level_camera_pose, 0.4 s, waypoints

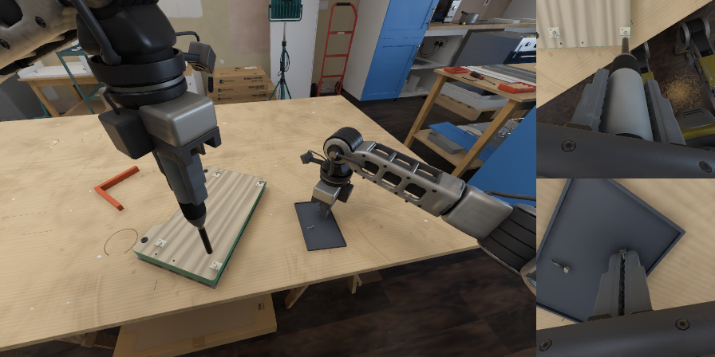R 151 437 352, 0 100 0, 59 0 80, 2. L -105 188 192, 0 100 0, 83 0 -56, 32. Base. Head 4 42. Camera 454, 0 67 74, 100 0 0
R538609338500600500559500580002 L474547298500600500583500444032 B500500500 E500500

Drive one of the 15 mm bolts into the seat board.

R538600338500600500559500581000 L474547298500600501582500443000 E499500
